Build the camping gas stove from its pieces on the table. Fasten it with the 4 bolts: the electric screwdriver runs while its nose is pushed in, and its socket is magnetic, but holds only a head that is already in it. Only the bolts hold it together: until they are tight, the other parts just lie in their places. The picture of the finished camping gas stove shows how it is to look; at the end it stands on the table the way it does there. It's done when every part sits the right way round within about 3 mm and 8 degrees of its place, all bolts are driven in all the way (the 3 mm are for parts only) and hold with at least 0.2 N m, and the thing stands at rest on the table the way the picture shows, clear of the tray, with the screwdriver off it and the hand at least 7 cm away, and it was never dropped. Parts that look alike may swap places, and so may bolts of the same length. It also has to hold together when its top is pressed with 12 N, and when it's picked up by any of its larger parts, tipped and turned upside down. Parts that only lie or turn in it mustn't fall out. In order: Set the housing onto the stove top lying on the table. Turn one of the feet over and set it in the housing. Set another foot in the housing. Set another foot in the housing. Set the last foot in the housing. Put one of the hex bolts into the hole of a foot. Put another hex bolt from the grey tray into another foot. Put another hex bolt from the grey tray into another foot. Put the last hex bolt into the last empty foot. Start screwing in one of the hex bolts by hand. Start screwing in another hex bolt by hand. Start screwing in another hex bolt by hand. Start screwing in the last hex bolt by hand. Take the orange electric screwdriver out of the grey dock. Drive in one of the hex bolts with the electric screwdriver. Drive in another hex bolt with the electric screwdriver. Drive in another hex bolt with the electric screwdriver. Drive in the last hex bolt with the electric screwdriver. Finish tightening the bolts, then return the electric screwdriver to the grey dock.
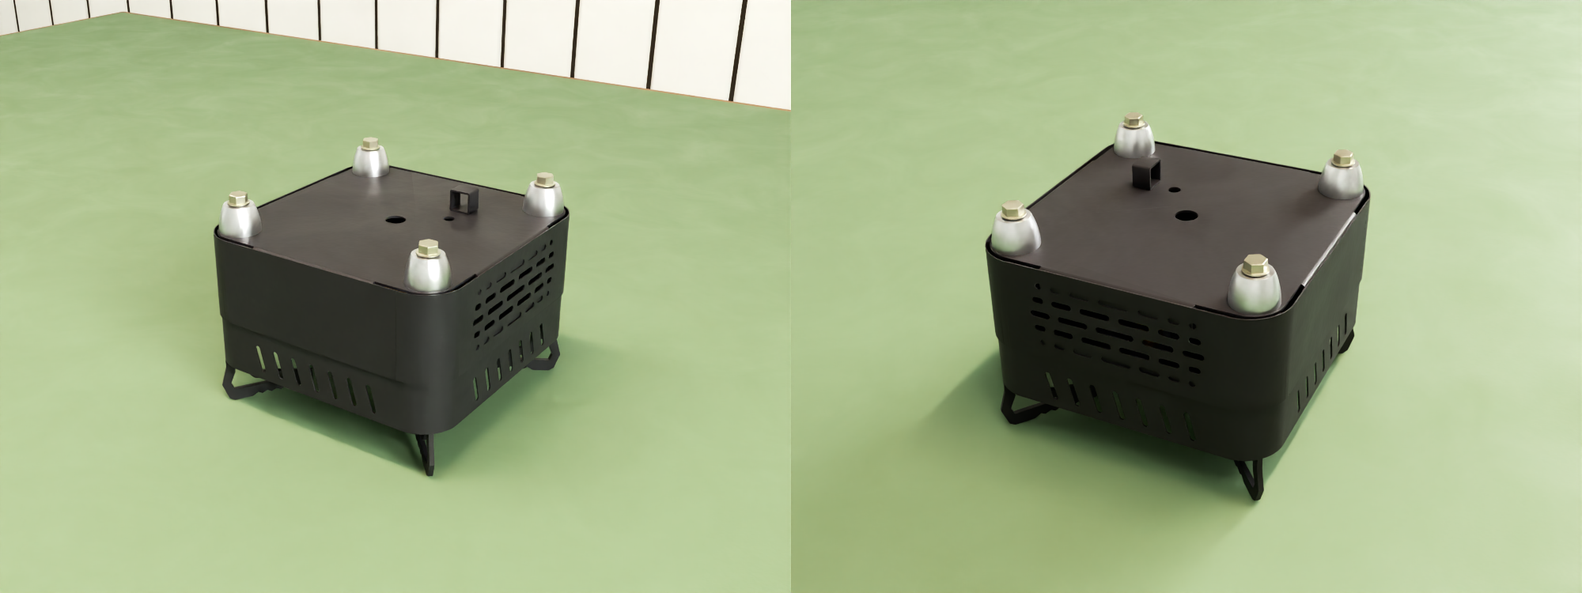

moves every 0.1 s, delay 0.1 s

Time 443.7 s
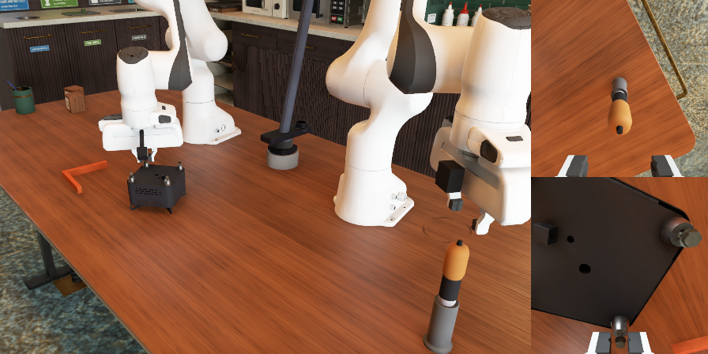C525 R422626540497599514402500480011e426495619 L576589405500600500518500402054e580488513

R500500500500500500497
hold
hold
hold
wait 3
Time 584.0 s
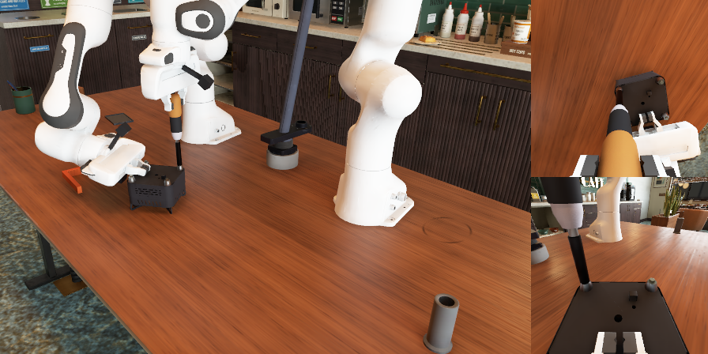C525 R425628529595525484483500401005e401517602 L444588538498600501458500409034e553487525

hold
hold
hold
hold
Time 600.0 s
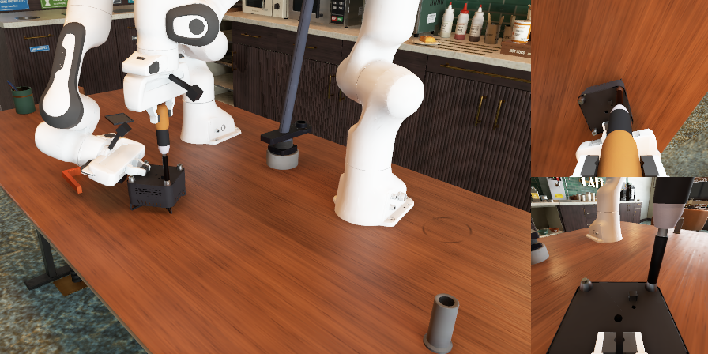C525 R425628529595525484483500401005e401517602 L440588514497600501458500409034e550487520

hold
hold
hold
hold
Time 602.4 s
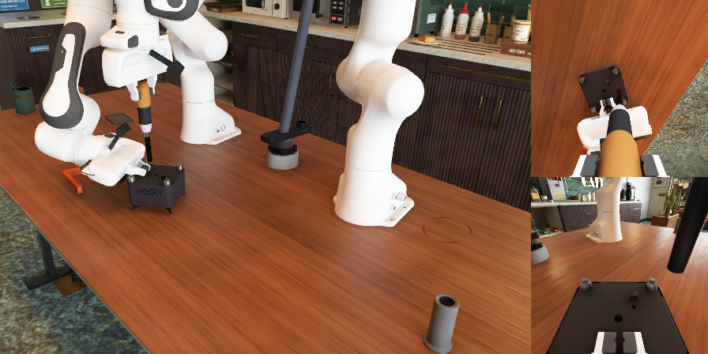C525 R425628529595525484483500401005e401517602 L426576517497600501458500409034e542489518

L473500506
L483500504
R500505501 L491501502
L496501500
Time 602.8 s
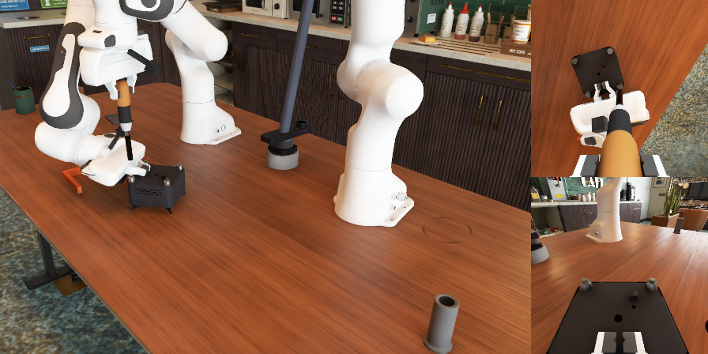C525 R425628529595525484483500401005e401517602 L417576518497600501458500409034e534492515

hold
L499499500
hold
L500499500
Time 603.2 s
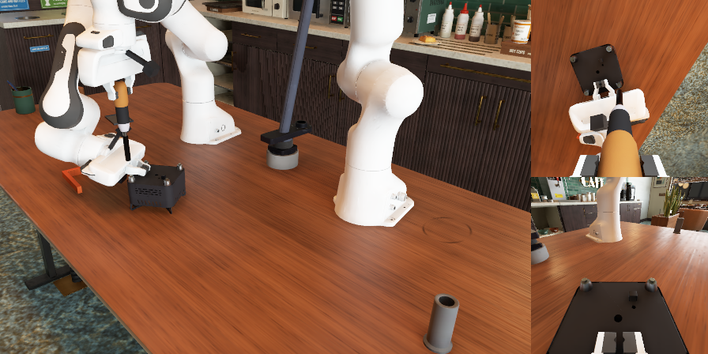C525 R425628529595525484483500401005e401517602 L417576518497600501458500409034e534492515

hold
hold
hold
hold
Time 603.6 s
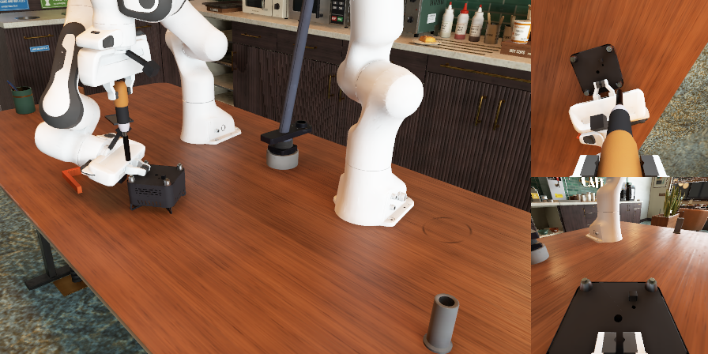C525 R425628528595525484483500401005e401517602 L417576518497600501458500409034e534492515

hold
hold
hold
hold
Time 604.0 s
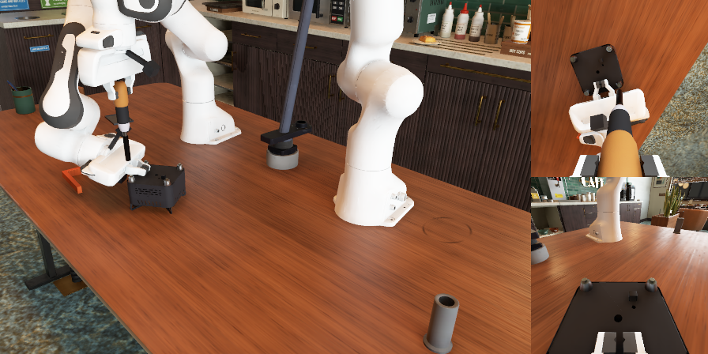C525 R425628528595525484483500401005e401517602 L417576518497600501458500409034e534492515

hold
hold
hold
hold
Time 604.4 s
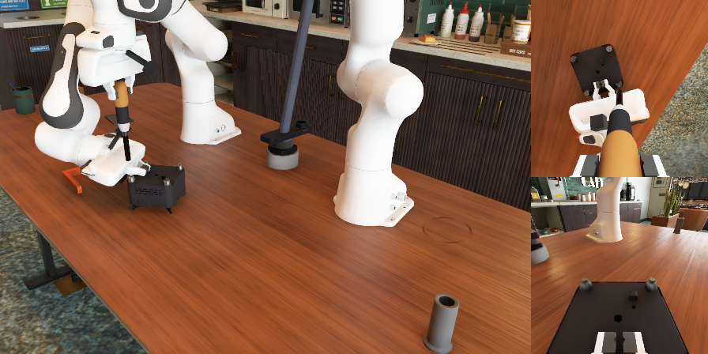C525 R425628528595525484483500401005e401517602 L417576518497600501458500409034e534492515

hold
hold
hold
hold
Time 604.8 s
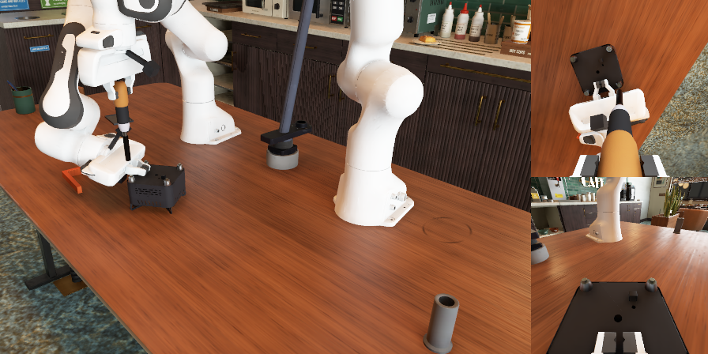C525 R425628528595525484483500401005e401517602 L417576518497600501458500409034e534492515

hold
hold
hold
hold
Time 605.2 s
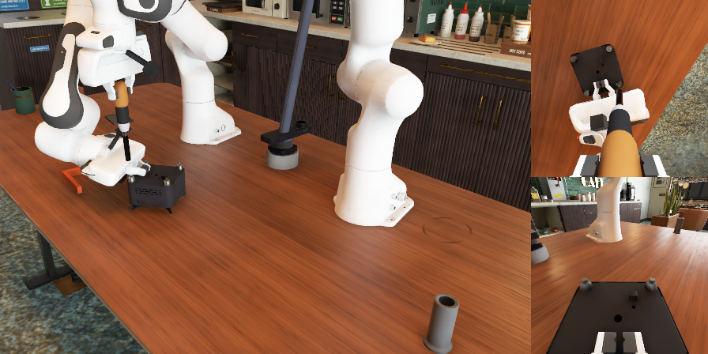C525 R425628528595525484483500401005e401517602 L417576518497600501458500409034e534492515

hold
hold
hold
hold
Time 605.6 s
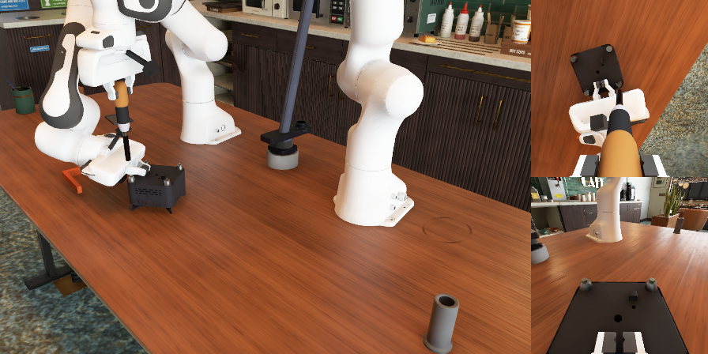C525 R425628528595525484483500401005e401517602 L417576518497600501458500409034e534492515

hold
hold
hold
hold
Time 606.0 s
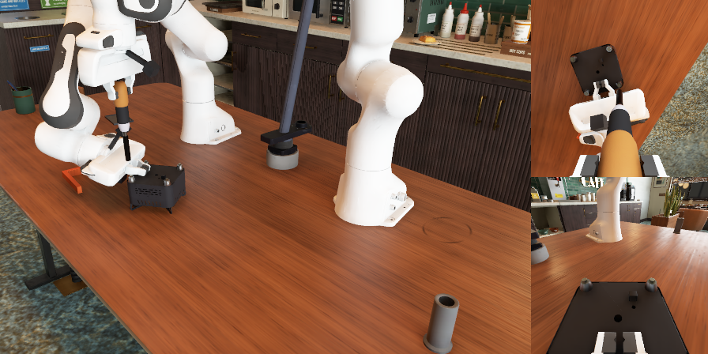C525 R425628528595525484483500401005e401517602 L417576518497600501458500409034e534492515

hold
hold
hold
hold
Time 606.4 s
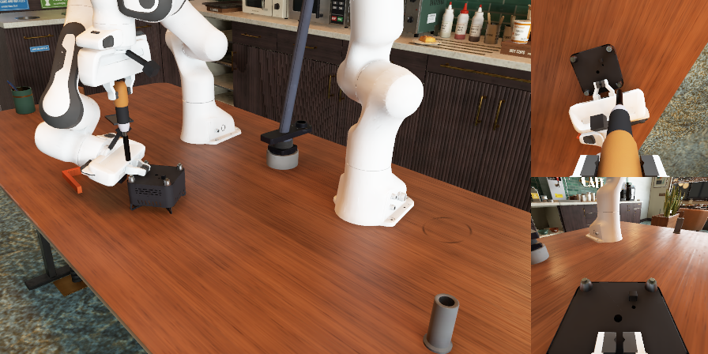C525 R425628528595525484483500401005e401517602 L417576518497600501458500409034e534492515

hold
hold
hold
hold
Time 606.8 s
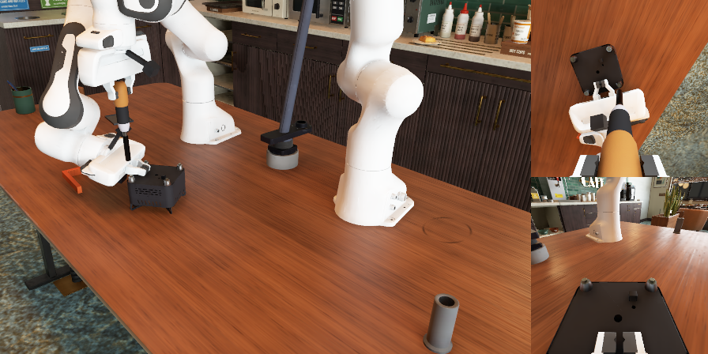C525 R425628528595525484483500401005e401517602 L417576518497600501458500409034e534492515

hold
hold
hold
hold
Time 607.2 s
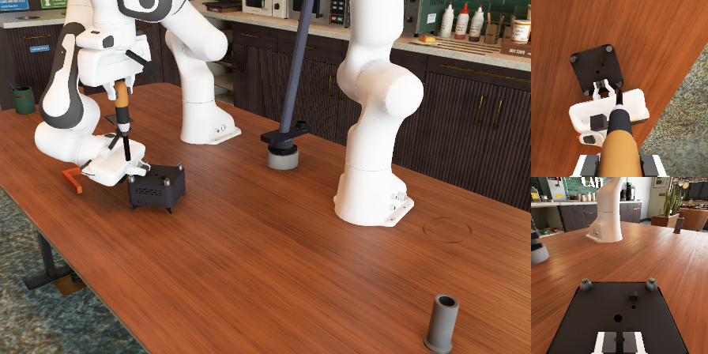C525 R425628528595525484483500401005e401517602 L417576518497600501458500409034e534492515

L500501500
L501504500
L501509500
L500515501
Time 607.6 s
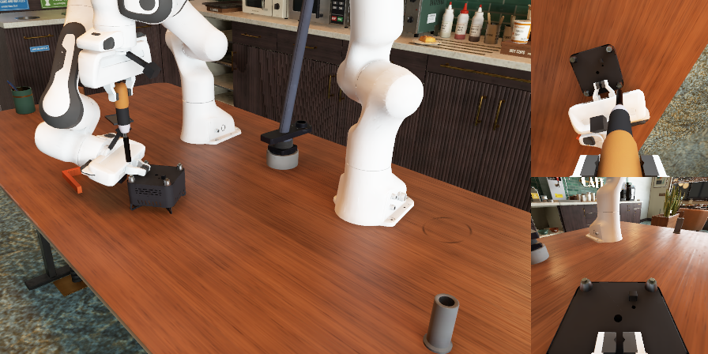C525 R425628528595525484483500401005e401517602 L417578518497600501458500409034e534492515

L500516501
L500512500
L500507500
L501506501
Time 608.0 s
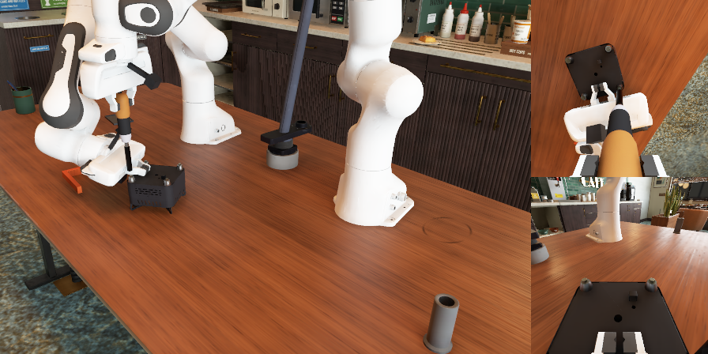C525 R425628528595525484483500401005e401517602 L417584519497600501458500409034e532493515

L501505501
L500504500
L500502499
L501501499
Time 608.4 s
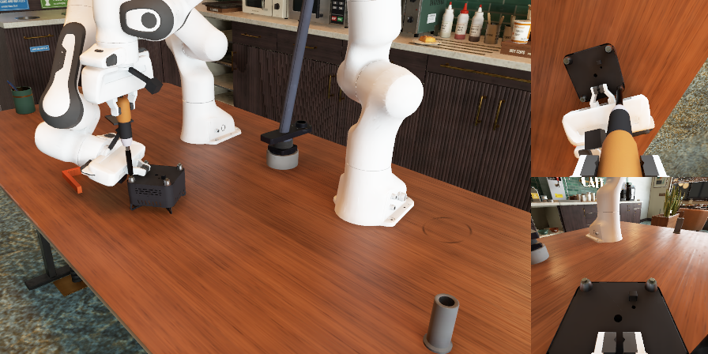C525 R425628528595525484483500401005e401517602 L417586519497600501458500409034e531493514

hold
hold
hold
L500500500
